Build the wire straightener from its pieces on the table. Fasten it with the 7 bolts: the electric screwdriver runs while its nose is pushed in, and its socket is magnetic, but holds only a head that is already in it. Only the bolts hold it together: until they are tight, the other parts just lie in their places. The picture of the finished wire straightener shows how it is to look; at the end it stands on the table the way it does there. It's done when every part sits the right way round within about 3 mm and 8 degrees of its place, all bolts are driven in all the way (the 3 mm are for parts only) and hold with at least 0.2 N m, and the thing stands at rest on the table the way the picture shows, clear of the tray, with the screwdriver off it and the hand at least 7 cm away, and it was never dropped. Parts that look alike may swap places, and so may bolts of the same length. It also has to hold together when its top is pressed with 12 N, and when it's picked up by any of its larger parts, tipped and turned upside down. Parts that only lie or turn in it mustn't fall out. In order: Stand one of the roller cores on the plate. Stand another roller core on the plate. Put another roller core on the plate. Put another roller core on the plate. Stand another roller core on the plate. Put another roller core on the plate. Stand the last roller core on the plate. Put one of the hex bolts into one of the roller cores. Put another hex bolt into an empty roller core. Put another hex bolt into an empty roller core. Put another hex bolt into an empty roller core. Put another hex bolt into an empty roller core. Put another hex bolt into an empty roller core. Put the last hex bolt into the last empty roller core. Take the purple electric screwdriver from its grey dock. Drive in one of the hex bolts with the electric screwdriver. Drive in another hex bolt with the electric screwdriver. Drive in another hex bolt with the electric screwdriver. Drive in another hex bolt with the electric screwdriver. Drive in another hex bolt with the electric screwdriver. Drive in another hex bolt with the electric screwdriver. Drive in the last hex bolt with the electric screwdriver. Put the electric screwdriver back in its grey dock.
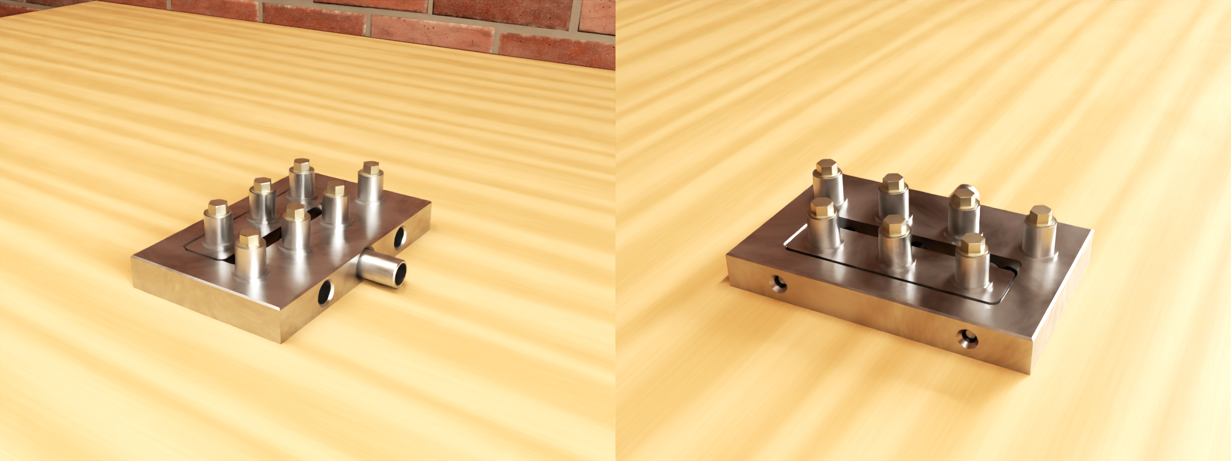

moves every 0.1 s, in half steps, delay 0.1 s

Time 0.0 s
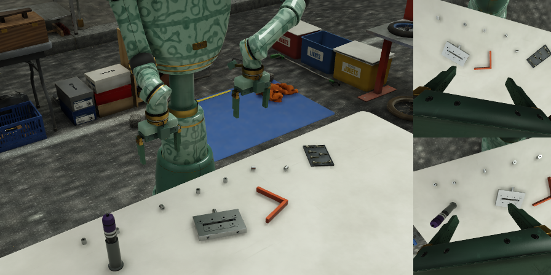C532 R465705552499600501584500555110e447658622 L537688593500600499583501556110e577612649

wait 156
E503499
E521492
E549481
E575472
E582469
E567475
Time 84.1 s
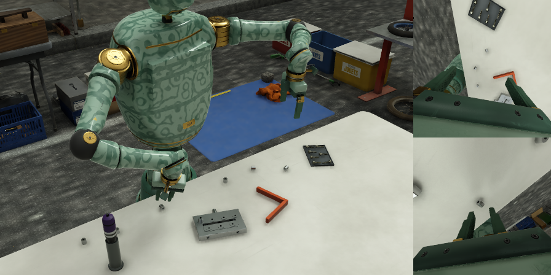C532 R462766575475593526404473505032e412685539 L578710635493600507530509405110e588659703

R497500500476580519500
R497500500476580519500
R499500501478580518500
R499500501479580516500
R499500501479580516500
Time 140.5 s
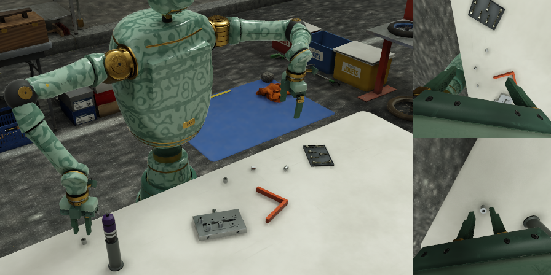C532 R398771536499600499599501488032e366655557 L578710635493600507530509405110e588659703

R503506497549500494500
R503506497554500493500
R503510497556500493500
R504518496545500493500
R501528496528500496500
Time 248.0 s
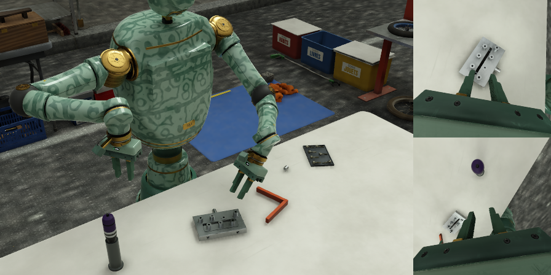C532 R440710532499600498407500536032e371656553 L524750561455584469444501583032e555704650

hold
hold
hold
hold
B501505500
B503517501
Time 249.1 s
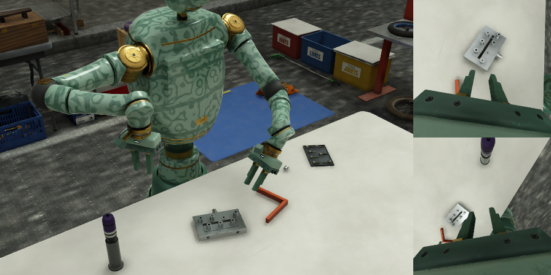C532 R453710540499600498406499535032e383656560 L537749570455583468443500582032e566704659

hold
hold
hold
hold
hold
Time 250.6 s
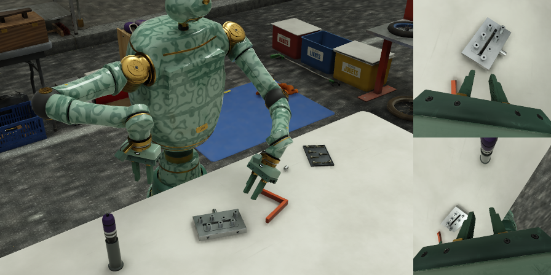C532 R453723540499600499406499535032e383664560 L536763569455584469443500582032e569715659

R499524501e503490503 L499522501e517530497
R499508501
hold
Re501488501
hold
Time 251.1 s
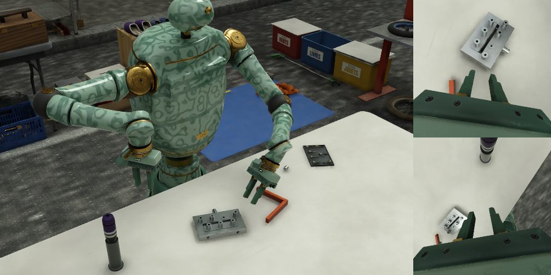C532 R452725540499600498406500535032e384661560 L536764570455584468443501582032e572719658

hold
hold
hold
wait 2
L501500501
hold
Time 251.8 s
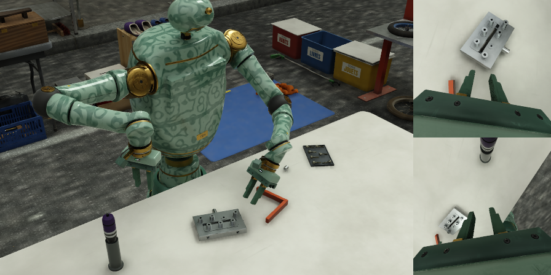C532 R453725540499600499406499535032e384661560 L536764570455584469443500582032e572720658

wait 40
L500494500
R496500496 L499484499
R487504490 L503470506499502499500
R477510481 L512454522497506497500
R467514471 L525452541493514493500
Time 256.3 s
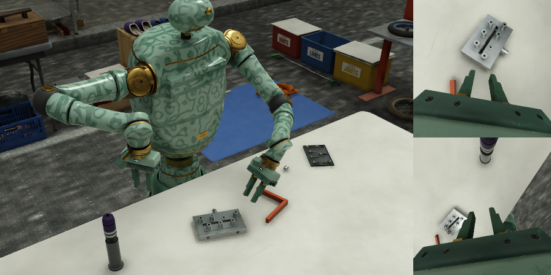C532 R450726537499600499406499535032e383659562 L538758571456584468445502583032e575717660

R454518461 L538472559481534485500
R450522457 L544488570473550477500
R458526463 L547498570468558472500
R470524471499500499500 L545504566468564470500
R486518486 L544504564470566468500
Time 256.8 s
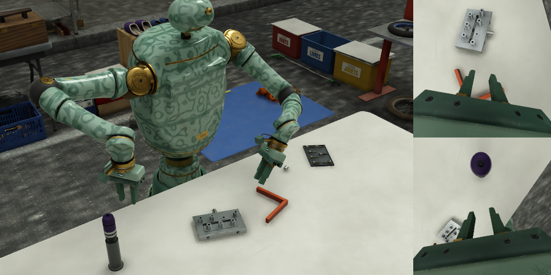C532 R439732528499600499406500535032e381655565 L548754588459585466484530594032e585717678

R497512497 L542506563470566468500
L539506563470568468500
L538506561471568469500
R499500501 L534506560472568468500
L534508560472568465500
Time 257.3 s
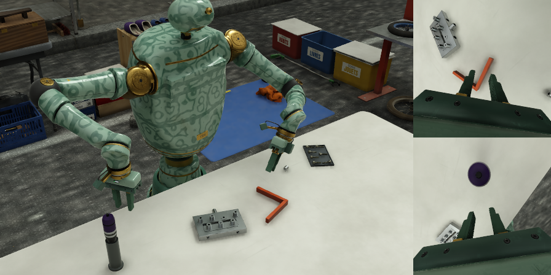C532 R438735527500600499406500535032e381656565 L560756605464587465552549570032e589717696

L537508560474568467500
L535510559475568468500
R500498500 L534514557475568468500e493494562
L534514557477570467500
L534514560478570465500
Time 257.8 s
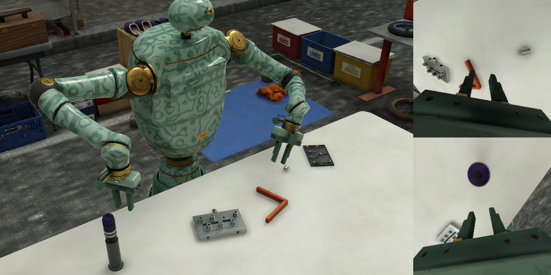C532 R438734527500600498406500535032e381655565 L570759621469588465593536508032e589714713

L537516560480568466500
L538518556480564469500
L532524547484554473500
L523534539490536482500
L516536527494520489500
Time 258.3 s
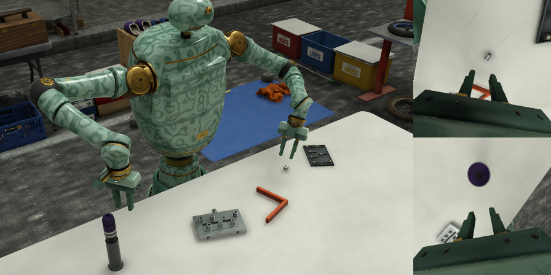C532 R438735527500600498406500535032e381656565 L580766637475590465585504448032e587710727

L509530514497510494500
L501520504
hold
L500500500
hold
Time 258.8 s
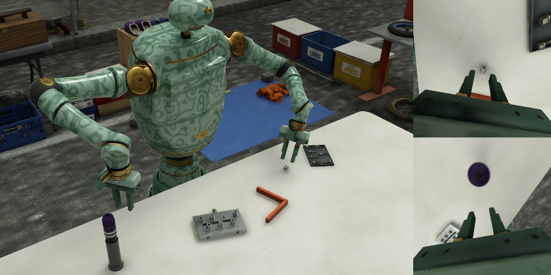C532 R438735527500600498406500535032e381656564 L581771638475590465583501444032e586711729

hold
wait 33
L497500500497500503500
L497502500492502506500
L497506497483504512500
L497510492474506519500
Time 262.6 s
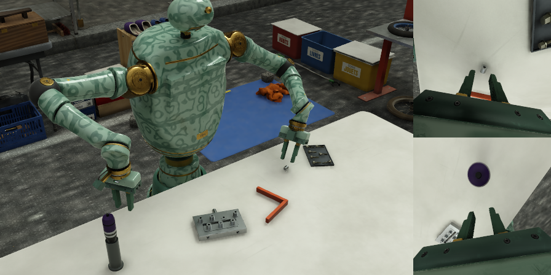C532 R438735527500600498406500535032e381656564 L581771638472588461582501443032e585712730

L496520490474506519500
L497532492483504512500
L497530494492502506500
L497520497
hold
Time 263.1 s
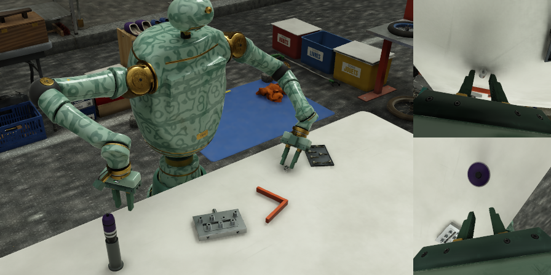C532 R438735527500600498406500535032e381656564 L580778636460576449580502440032e581717731

L500502500499500499468
hold
hold
hold
hold
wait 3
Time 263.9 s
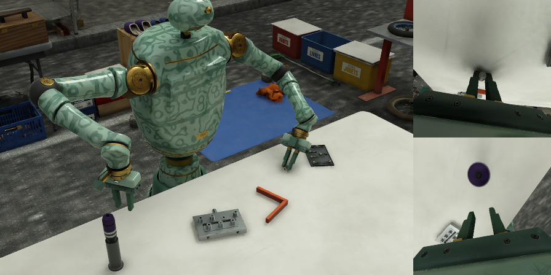C532 R438735527500600498406500535032e381656564 L580779636460576449580501440015e581717731

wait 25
L500494500
L500486500
L496468496
L491450489
L477448469497506494500
L458452449491514489500e502516472
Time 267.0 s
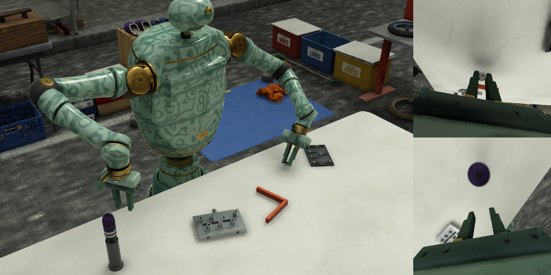C532 R438735527500600498406500535032e381656564 L579771634461576449580500440015e583714730

L446464437484524479500
L444478435477532469500
L446486435472536462500
L446488437471540458500
L449490440472542457500
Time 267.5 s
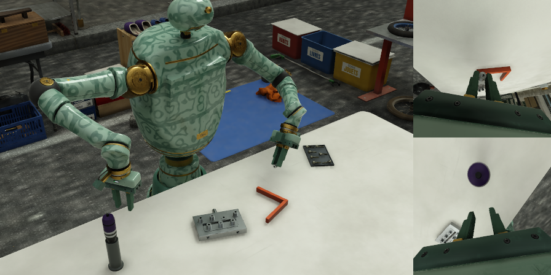C532 R438735527500600498406500535032e381656564 L564763616467576444555468423015e580724718

L451492444474544455500
L449492446474544452500
L449492443474542450500
L451496444476542450500
L451498444476542450500e478524445
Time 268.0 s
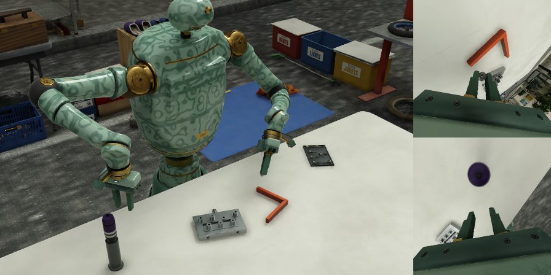C532 R438735527500600498406500535032e381656564 L550761599476574438498435424015e576731703

L454498444478542448500
L455498446479542447500
L455500446482542447500
L452500446483542445500
L449500446483542445500e478502437
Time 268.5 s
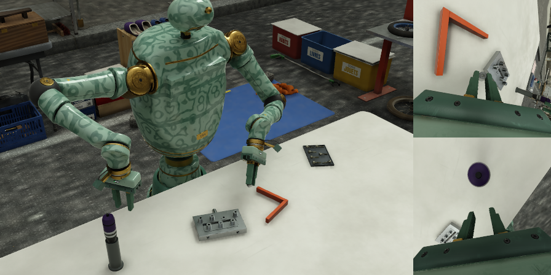C532 R438735527500600498406500535032e381656565 L536761582487571431432443454015e571734686

L449500446486540445500
L449502446486538445500
L452504443488538446500
L452510443490534449500
L452518446492530453500
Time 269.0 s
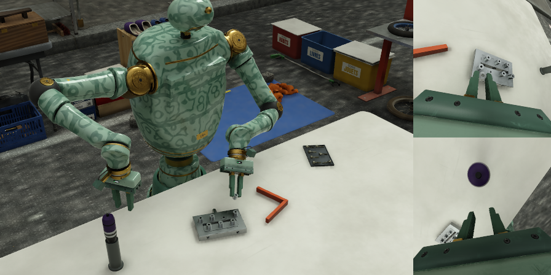C532 R438735527500600498406500535032e381656565 L523761567496566425403481488015e564731667

L462528458497520469500
L477534472498508487500
L488528486
L497516497
L501508501
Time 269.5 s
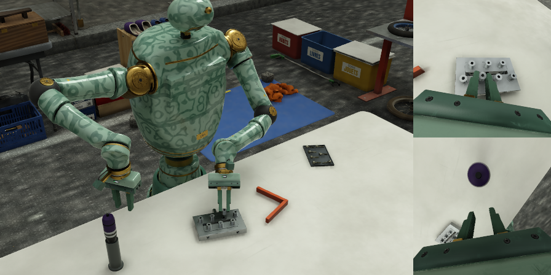C532 R438735527500600498406500535032e381656565 L515768558500564424400500501015e558730659

hold
hold
hold
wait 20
L500504500
L500510500
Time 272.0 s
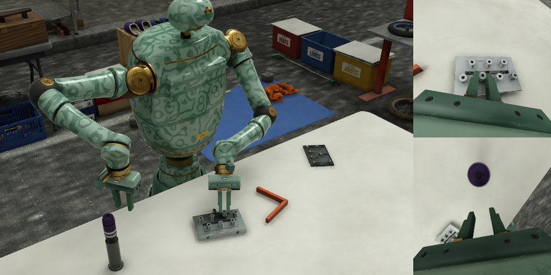C532 R438735527500600498406500535032e381656565 L515769558500565424400500500015e558730659

L499510501
L499508501
L497506500
L497506500
L499504501
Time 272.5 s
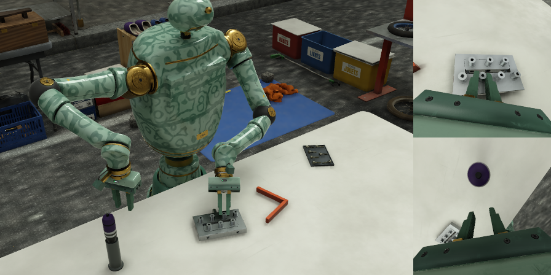C532 R438735527500600498406500535032e381656565 L515771558500565424400500500015e557731660

L500500500
hold
hold
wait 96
L500500503501500499514
L500500503501500499509
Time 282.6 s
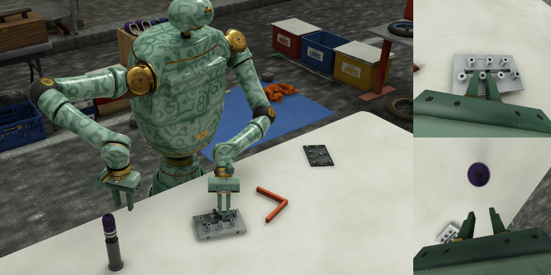C532 R438735527500600498406500535032e381656565 L515771558500565424400500500015e557731659

L500498500
hold
L500496500500500500497
L499492501
L499480501
